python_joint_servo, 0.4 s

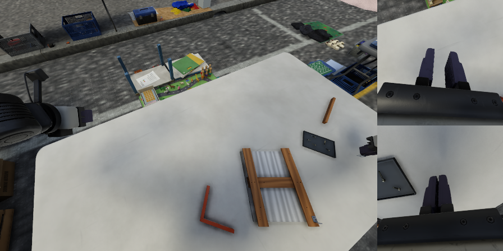R joints 54 71 -55 34 83 -82 -14, 392 -814 60, 0 0 -100, -45 -89 0, 2. L joints 93 77 -77 136 72 -83 60, 436 330 292, 57 1 -82, 0 -100 0, 21. Torso joints 256. Base. Head 0 62. Camera 224 0 626, 47 0 -88, 0 -100 0
right.servo_j([0.948, 1.246, -0.959, 0.589, 1.454, -1.423, -0.241])
right.gripper.move(0.002)
left.servo_j([1.624, 1.342, -1.338, 2.377, 1.259, -1.450, 1.040])
left.gripper.move(0.021)
torso.move(0.256)
base.move(0.000, 0.000, 0.000)
head.move(-0.001, 1.083)

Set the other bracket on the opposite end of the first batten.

right.servo_j([0.924, 1.238, -0.914, 0.583, 1.430, -1.426, -0.246])
right.gripper.move(0.000)
left.servo_j([1.589, 1.342, -1.310, 2.379, 1.249, -1.450, 1.039])
torso.move(0.272)
head.move(-0.004, 1.082)
